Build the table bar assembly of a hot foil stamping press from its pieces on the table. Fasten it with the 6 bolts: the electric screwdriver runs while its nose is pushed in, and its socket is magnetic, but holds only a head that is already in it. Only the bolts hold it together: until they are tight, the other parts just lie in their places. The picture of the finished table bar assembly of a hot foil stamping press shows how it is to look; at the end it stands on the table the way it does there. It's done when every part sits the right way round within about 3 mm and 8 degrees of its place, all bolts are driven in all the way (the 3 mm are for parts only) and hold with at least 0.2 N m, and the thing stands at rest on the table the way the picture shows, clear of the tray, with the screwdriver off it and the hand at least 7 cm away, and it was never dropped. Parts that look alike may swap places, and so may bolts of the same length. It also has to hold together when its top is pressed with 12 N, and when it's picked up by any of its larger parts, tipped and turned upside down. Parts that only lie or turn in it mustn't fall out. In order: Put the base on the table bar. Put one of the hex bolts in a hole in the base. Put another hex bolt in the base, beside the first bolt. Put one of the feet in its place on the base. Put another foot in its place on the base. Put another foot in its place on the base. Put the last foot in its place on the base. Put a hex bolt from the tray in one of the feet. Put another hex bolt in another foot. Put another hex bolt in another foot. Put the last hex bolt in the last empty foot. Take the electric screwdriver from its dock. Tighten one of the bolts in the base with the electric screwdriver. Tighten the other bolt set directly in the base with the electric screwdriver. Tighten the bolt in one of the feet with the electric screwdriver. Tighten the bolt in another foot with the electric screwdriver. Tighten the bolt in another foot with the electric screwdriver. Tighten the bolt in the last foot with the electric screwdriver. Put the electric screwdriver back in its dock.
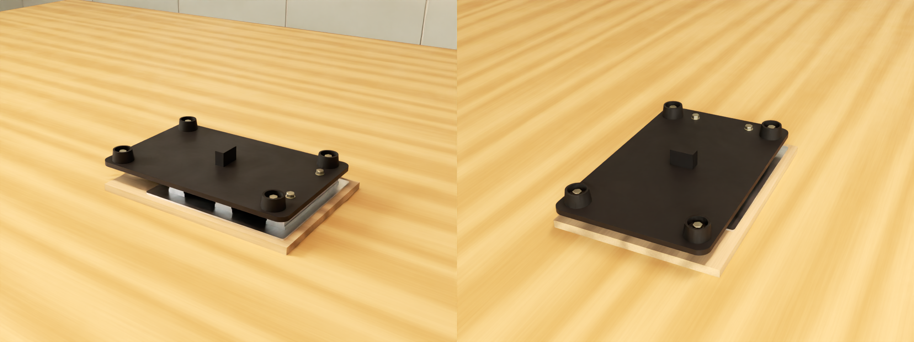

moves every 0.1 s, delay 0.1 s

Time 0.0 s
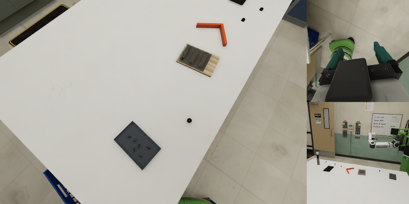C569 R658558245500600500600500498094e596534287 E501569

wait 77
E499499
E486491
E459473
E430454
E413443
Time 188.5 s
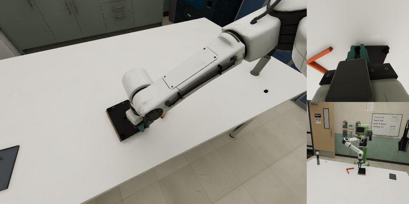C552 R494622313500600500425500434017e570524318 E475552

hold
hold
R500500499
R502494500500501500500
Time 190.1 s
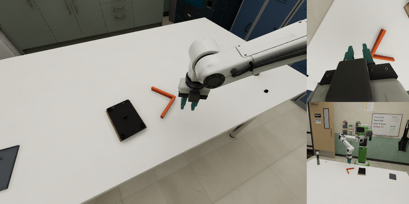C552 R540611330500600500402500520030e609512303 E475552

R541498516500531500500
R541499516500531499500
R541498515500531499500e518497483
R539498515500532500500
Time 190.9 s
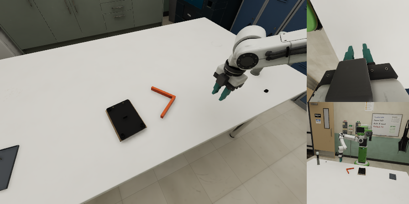C552 R574610343499600500458500591030e626511288 E475552

R541501516500531499500
R540500515500531500500e507501492
R540500515500532500500
R542499516501532499500
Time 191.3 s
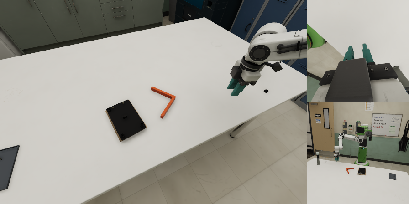C552 R592610350499600500503501600030e630512284 E475552

R544500516500531500500e504504496
R547501517500531500500
R549501519500531500500
R550501518500529499500e499510503
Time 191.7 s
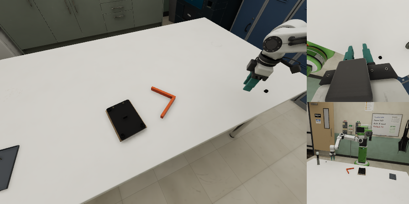C552 R611610357499600500548500588030e631514282 E475552

R550501518500527499500
R548502518501525499500
R546503519501522500500e492517512
R539505517500516500500
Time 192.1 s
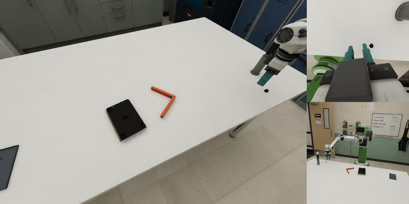C552 R632611365500600500578500562030e631520284 E475552

R531506513500511499500
R519505507500506499500
R508502503
hold
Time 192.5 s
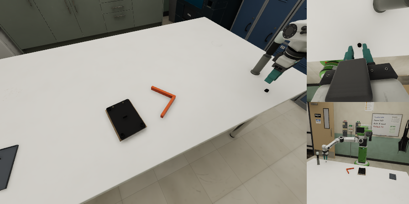C552 R643612370500600500586500550030e626527290 E475552

hold
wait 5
R500502499500500500503
R502510497
R503519496
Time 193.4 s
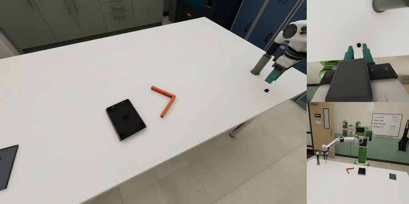C552 R643613370500600500586500551030e626527290 E475552

R503525496500500500496e499513501
R503526496
R503522498
R502514499501500500505
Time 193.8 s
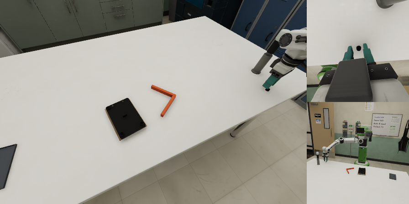C552 R644620368500600500586500551033e626531290 E475552

R500508500
hold
hold
hold
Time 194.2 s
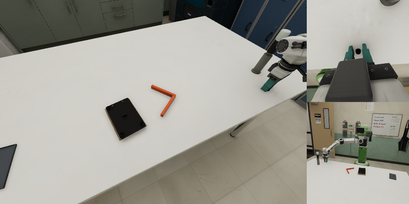C552 R645625368500600501586500551028e626534290 E475552

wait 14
R500500500500500500492
hold
hold
hold
R500499500500500500492
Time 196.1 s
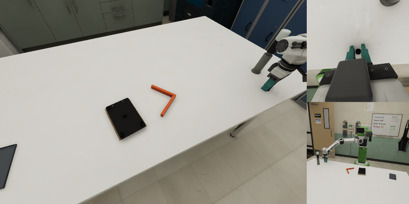C552 R645625368500600501586500551020e626534290 E475552

hold
R500500500500500500493
hold
R500500500500500500493
hold
R498494499
R495483498500501500500
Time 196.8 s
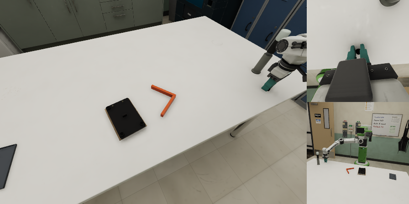C552 R645625368500600501586500551017e626534290 E475552

R484477497500503500500
R468478495500505500500e506472493
R455483494499506500500
R450486492499507500500
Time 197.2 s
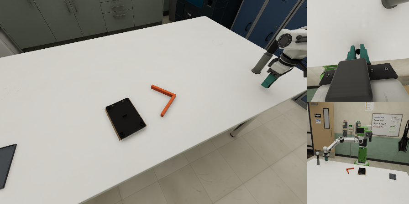C552 R638616367500600501588499547017e628524287 E475552

R449487494500508501500e497475501
R448491494500509501500
R448493495500509501500
R448496493499509500500e489486508
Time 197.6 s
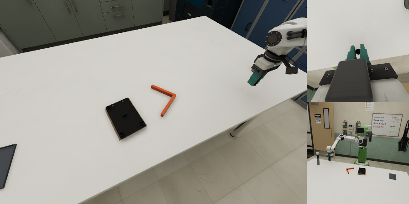C552 R616612364500600501593499537017e627515288 E475552

R449494494500510500500
R448496493500511500500e484486512
R449498493500511501500
R448497493500511501500e481491514
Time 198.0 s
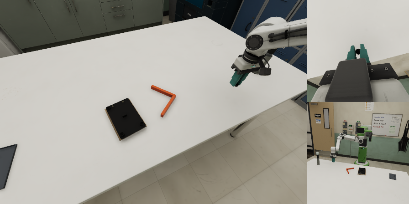C552 R594610361501600501597499522017e622509292 E475552

R448497494500512500500
R448496494500512500500e485503513
R448496495500512501500
R449497495500512501500
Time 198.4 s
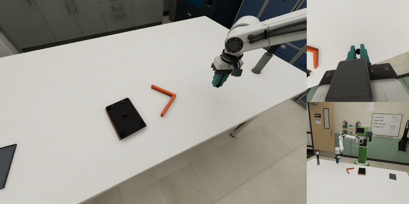C552 R572609359500600501600500505017e614507297 E475552

R448498495500512500500
R449498494500512500500
R449497494500512500500e470498517
R449498495500511500500
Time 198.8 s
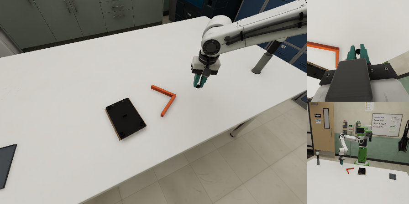C552 R550608357500600501599500487017e605508304 E475552

R448499495500511500500e466501516
R448501494500511501500
R448501494500511501500e464503513
R448501494500511500500
